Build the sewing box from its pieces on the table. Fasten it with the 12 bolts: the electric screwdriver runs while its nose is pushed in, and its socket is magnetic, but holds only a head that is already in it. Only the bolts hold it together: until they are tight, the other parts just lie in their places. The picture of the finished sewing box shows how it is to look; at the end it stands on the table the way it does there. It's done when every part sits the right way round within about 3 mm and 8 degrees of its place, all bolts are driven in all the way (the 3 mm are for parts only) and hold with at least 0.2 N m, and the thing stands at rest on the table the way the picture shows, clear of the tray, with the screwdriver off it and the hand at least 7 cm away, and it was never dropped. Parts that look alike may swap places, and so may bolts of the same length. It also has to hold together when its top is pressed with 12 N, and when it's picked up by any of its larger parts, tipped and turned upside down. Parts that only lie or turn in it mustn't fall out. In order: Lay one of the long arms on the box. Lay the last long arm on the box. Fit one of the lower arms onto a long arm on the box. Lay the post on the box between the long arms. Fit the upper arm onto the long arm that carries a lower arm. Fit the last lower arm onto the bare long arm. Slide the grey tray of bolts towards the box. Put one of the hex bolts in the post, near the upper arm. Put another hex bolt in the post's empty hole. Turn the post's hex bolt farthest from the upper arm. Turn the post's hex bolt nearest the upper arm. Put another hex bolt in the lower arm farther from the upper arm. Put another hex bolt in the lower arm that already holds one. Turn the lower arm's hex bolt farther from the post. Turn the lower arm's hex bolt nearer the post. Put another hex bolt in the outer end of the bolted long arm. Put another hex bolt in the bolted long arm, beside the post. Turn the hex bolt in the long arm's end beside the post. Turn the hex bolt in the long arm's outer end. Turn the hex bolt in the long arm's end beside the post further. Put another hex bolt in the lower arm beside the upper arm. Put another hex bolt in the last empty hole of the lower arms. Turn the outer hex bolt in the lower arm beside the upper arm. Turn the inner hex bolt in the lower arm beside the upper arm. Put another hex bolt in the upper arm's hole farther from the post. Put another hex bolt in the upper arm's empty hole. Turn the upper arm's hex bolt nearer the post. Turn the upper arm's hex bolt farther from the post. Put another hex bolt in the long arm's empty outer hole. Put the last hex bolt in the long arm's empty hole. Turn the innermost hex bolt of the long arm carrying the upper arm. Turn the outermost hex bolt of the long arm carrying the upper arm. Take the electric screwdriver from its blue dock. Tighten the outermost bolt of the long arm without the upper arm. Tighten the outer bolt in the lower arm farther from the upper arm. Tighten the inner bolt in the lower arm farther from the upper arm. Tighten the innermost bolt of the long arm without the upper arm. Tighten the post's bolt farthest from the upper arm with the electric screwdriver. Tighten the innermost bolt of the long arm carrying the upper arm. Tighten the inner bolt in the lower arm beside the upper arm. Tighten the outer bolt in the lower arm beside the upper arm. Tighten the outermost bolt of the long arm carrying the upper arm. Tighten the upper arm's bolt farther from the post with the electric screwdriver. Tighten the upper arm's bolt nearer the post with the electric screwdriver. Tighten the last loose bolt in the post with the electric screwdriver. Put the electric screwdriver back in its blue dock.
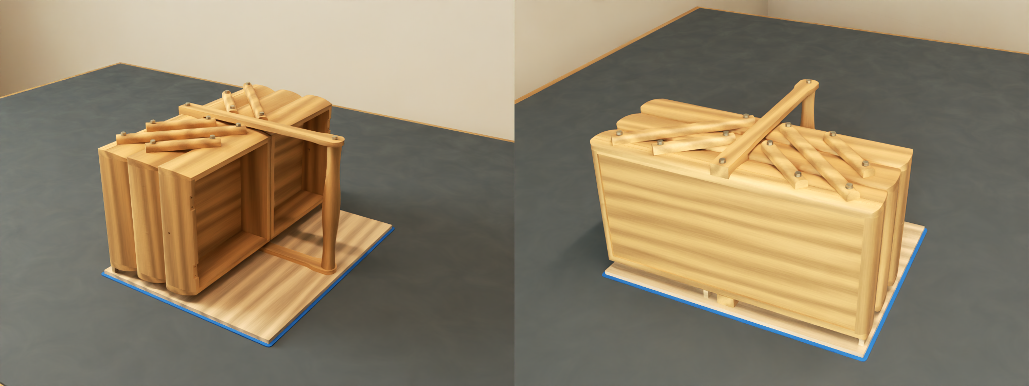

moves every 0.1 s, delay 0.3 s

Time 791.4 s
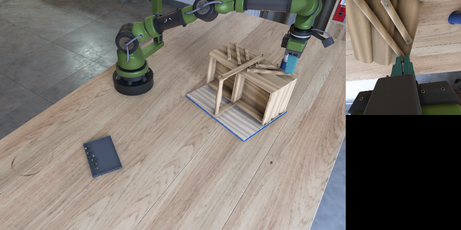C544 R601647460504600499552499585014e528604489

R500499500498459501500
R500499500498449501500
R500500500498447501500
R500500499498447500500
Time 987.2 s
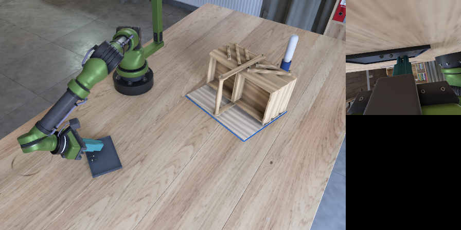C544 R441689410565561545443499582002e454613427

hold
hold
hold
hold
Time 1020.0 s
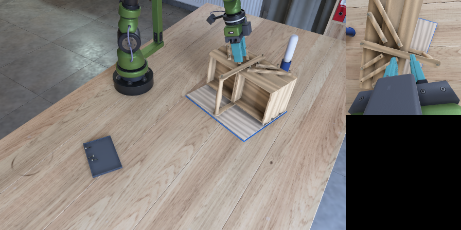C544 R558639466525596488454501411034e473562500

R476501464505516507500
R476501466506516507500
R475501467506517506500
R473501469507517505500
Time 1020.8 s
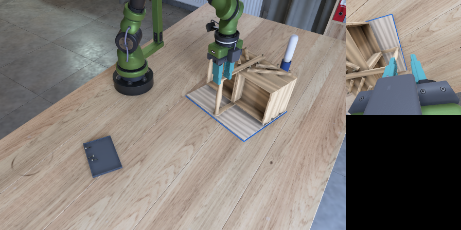C544 R538640436502600500417502444034e484565493

R468508476508516504500
R467510477508516503500
R466513478509516502500
R465515480509516502500
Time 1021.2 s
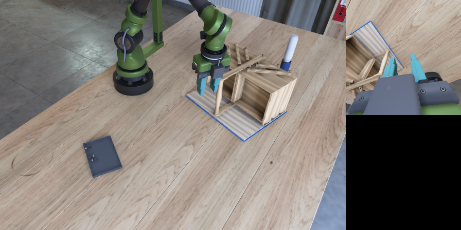C544 R525642424497599511406501465034e489568486

R465515482509516502500
R465515484508516501500
R464516485508516500500
R463517487509516500500
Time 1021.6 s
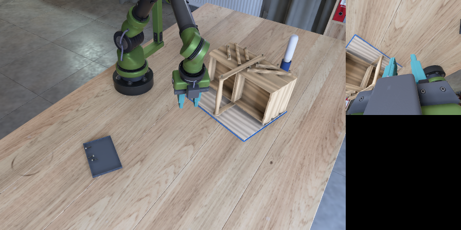C544 R510647415498597525401501488034e492573476

R463517489509516499500
R462516490508516498500e493514473
R462516491508516498500
R463515493508516498500
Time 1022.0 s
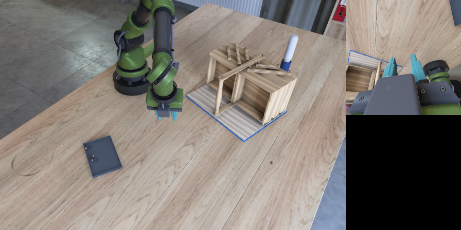C544 R495654409506593537401501513034e491578464

R463515495508516497500
R462515496508517497500
R461515497508517496500
R461515499508516496500
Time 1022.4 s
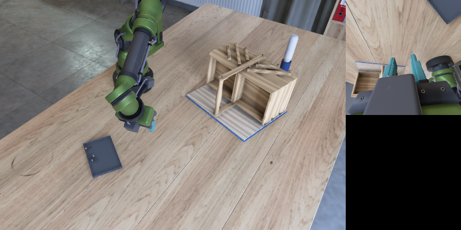C544 R479661406519587546407501536034e486584453

R462516501507516495500
R462516502507516495500
R462515503507516494500
R462515504506516494500
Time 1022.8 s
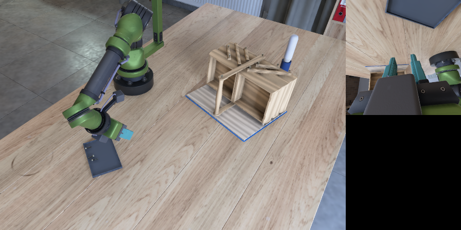C544 R462667405536579549419501558034e475590442

R463515506505516494500
R463515507505516494500e466520490
R465515507505515494500e471526489
R470516506505513495500e477528489
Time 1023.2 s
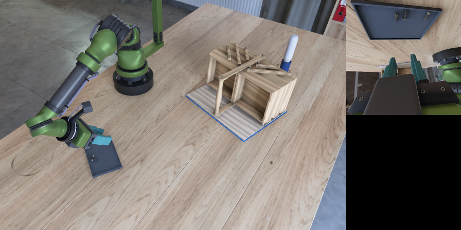C544 R446674406554571545435501576034e461597435

R477515505503510496500
R487513503502505498500
R496510501
R500505500500500500500
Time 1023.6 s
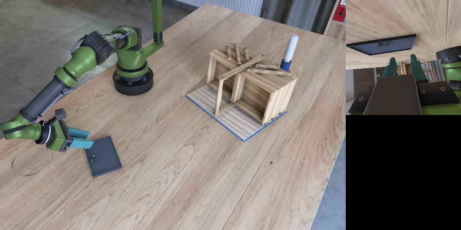C544 R432681409569562537452500588034e448607430

hold
hold
hold
hold
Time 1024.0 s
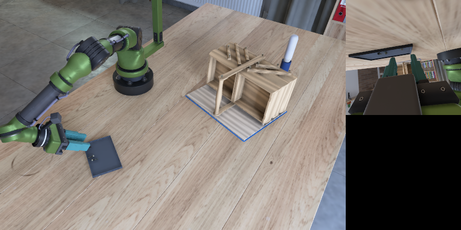C544 R430684410570561536455500589034e444611429

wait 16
R500501500500500500474
R502502501
R504503502
R506503503e509502498
R506503503
R504504503
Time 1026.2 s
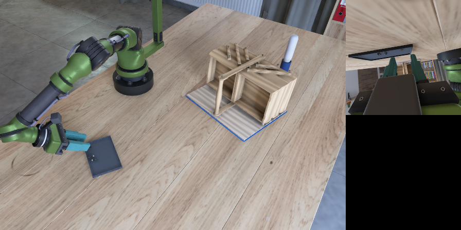C544 R430684410570561536455500589034e445611429

R501504502
R501503501
R501502500
R500503500
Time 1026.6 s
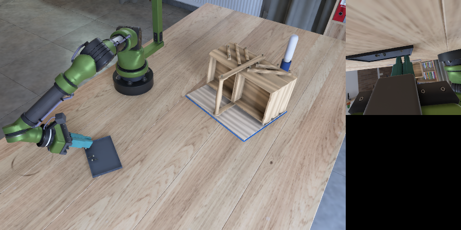C544 R432686411570561536455500589006e448612429

R500504500
R500503500
R500502500
R500502500
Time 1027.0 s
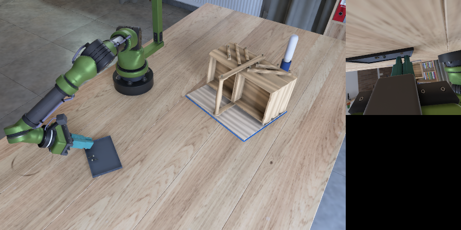C544 R432687411570561536455500589006e448613428

R500503500
hold
R500501500
R500500500500500500494
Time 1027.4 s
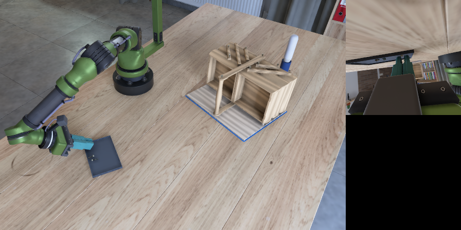C544 R432688411570561536455500589006e448614428

hold
hold
hold
hold
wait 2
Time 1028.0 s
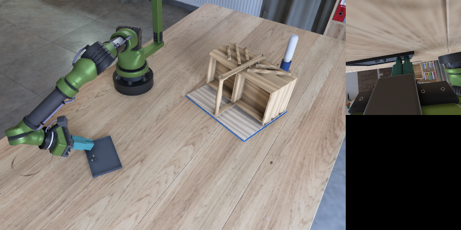C544 R432689411570561536455499589006e448614428

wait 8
R500498500
R501496500
R503495501
R506496503
R505499503
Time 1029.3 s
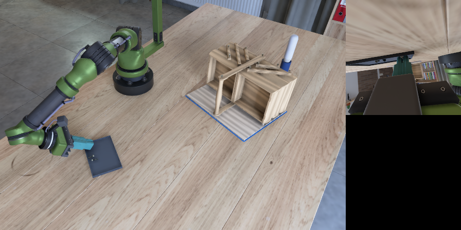C544 R432689411570561536455500589002e448614428

R503503502
R501505501
R500505500500500500514
R500503500500500500507
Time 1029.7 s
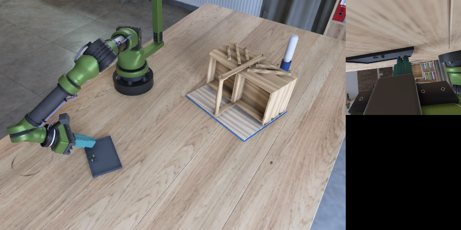C544 R434687412570561536455500589002e450612428

hold
hold
hold
hold
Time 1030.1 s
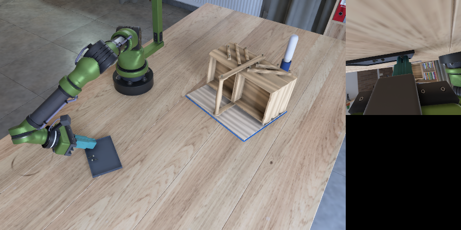C544 R434689412570561536455500589002e450613428

hold
hold
hold
hold
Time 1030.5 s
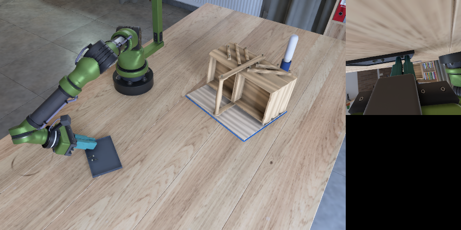C544 R434689412570561536455499589007e450613428

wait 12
R500498500
R500495500500500500509
R499490499
R498484499500500500526
R496485498
R493491496
R493499496
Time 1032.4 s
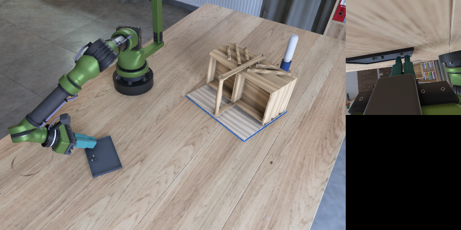C544 R434687412570561536455499589007e450612428

R497504499
R500505501
hold
hold
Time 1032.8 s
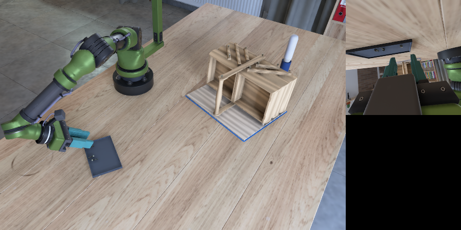C544 R432683411570561536455499589033e447609430

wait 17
R500501500500500500478
R500502500
R500503500
R500504500
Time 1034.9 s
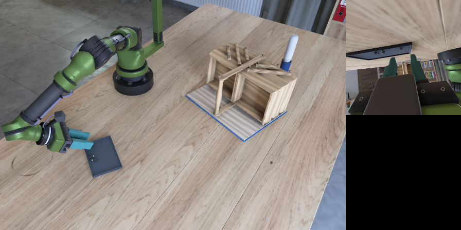C544 R432684411570561536455500589033e447610429

R500504500
R500504500
R500504500
R500503500
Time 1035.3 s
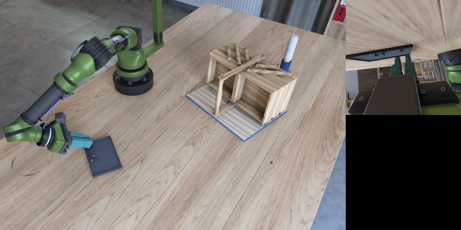C544 R432685411570561536455499589011e447611429

R500503500
R500504500
R500504500
R500503500
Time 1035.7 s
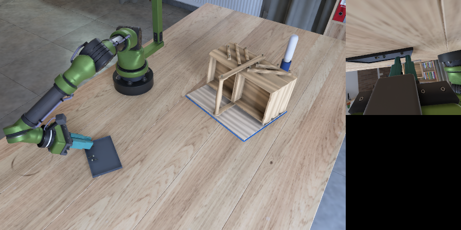C544 R432687411570561536455500589011e447612429

R500503500
R500503500
R500502500
R500501500
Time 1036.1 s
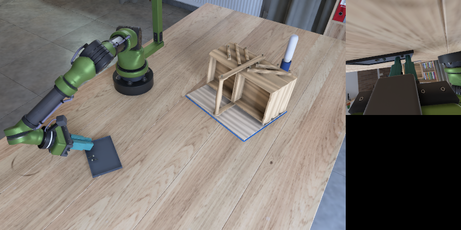C544 R432688411570561536455499589011e447613428

R500501500500500500488
hold
hold
hold
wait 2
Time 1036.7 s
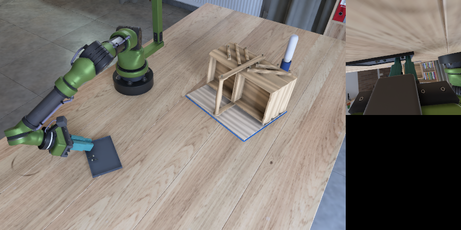C544 R432689411570561536455500589011e447614428

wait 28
R500498500
R500494500e504497500
R504486499499498501500
R509478498498495502500
R517477497497491503500
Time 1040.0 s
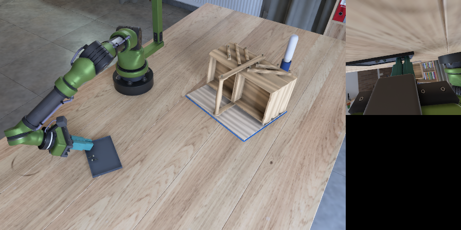C544 R432689411570561536455500589006e447614428

R526482495496487505500
R531486494495484506500
R531487495494483506500
R531488495494483506500
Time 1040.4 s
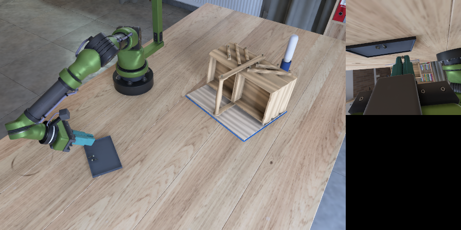C544 R436681410566564539449501586006e452607430

R532488494494484506500e537489512
R533488494494484506500
R533488496493483505500
R532488497493483504500
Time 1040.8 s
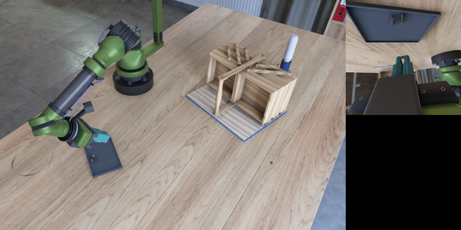C544 R449675408549573547429502571006e468600434

R532488497493484504500
R532487498493484504500
R533486500492483503500
R533487502492483503500e524488526
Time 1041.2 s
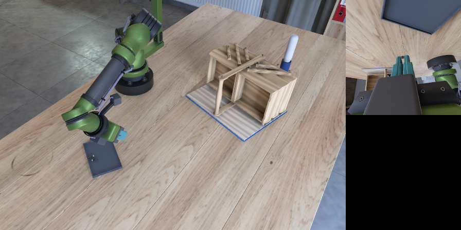C544 R463670406531581549414502551006e482595441

R533488503492484502500
R533488504492484501500
R533487505491483501500
R533487506491483501500
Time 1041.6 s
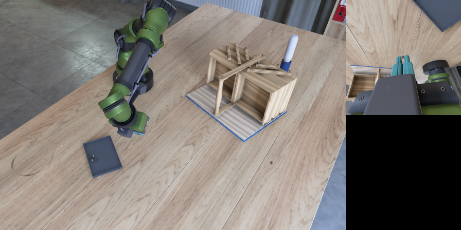C544 R477665406514588545404501528006e492589451

R534488508492484500500
R533488510492484500500
R532487511491483499500e507488531
R532486512491483498500
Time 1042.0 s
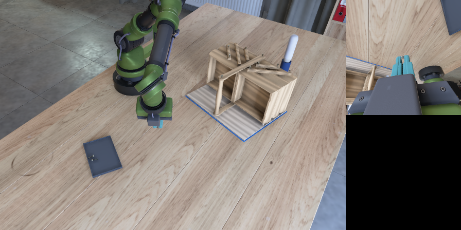C544 R491659408503594535400502503006e499584463

R532486514492484498500
R532486515492484498500
R532486517492484497500
R531486519493483496500
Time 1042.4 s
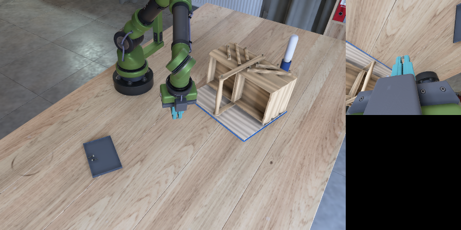C544 R505654413497597522402502478006e501578476

R530487519493483496500
R530488520493484495500
R530489520493484495500e488491521
R530490521493483495500
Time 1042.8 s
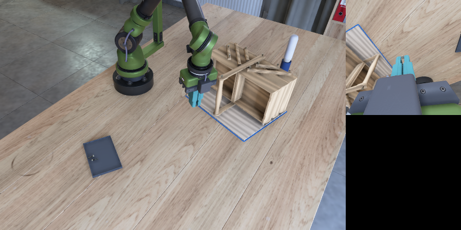C544 R519648420497599510411502455006e498573487

R529492524494483494500
R528493526494484493500
R528494526495484493500
R527495528495483493500
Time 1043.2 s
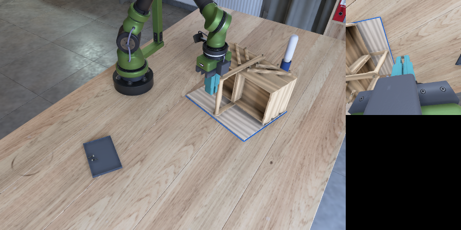C544 R532643429503600499425501434006e493569496

R525496530495483493500
R524497530496484493500
R524498530497484492500
R522498531497483492500
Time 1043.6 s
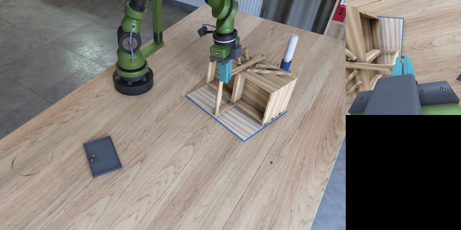C544 R544640440514599493443502418006e484565500

R521498533497483491500
R520498534498483491500
R519498534499484491500
R517498536499484491500
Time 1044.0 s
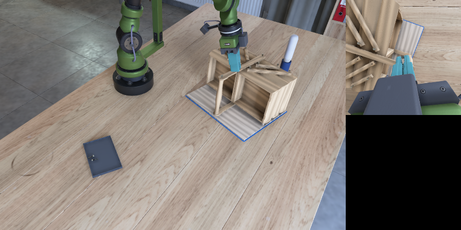C544 R554639453527596492465502406006e477563501

R516499537499483491500
R514500536499484492500
R512502532500486493500
R509505523500490495500
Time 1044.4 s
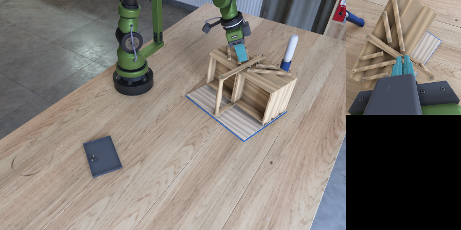C544 R562639468541591498489502401006e471562501

R505508511500495497500
R501507503
R500503500
hold
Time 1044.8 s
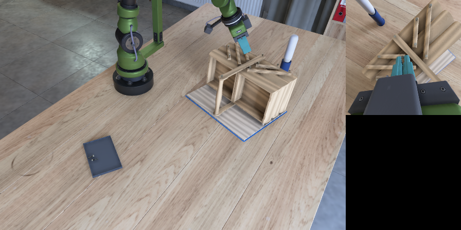C544 R567639481550587506510501400006e470561501

hold
hold
hold
hold
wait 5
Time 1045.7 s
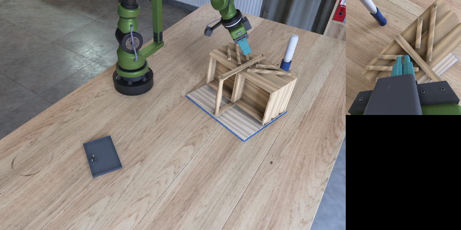C544 R567641482550586507511501401006e470562501

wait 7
R500501500
R500503500
R499505499
R499506499
R500506500
R500506500
R500505500
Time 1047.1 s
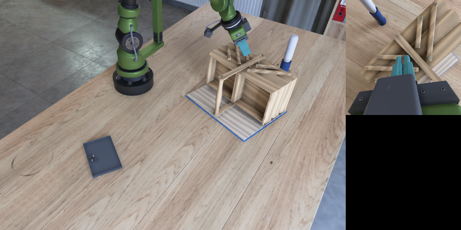C544 R567643482550586507511501401006e471562501

R500503500
R500502500e500500497
hold
hold
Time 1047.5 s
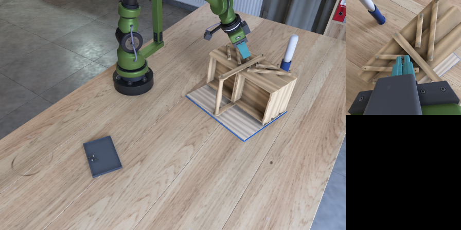C544 R567645482550586507511501401006e472562501

hold
hold
hold
hold
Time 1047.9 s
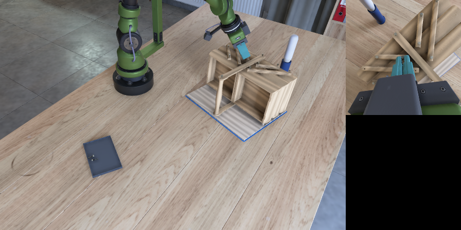C544 R567645482550586507511501401006e472562501

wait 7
R500500500500499500500
R501500500500497500500
R501500500500496501500
R500501500
hold
R499502500
R500502500
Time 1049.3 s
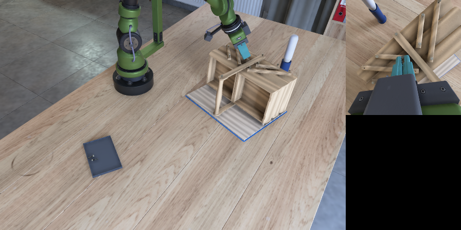C544 R567645482550586509514502401006e473562501

hold
R500501500
hold
hold
